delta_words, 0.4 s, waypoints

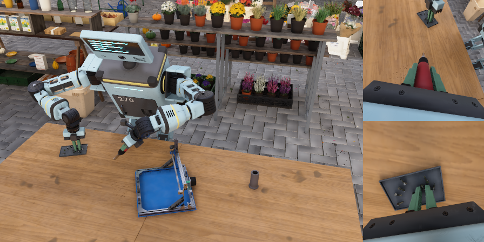R -604 1172 1618, 0 100 1, 99 0 14, 11. L -283 999 1384, -52 77 37, 59 1 81, 31. Base. Camera 1190, -1 53 85, 100 2 0

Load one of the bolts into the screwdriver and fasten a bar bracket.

R down 3 near 1 tipaway 0 L up 1 tipaway 0 close 31
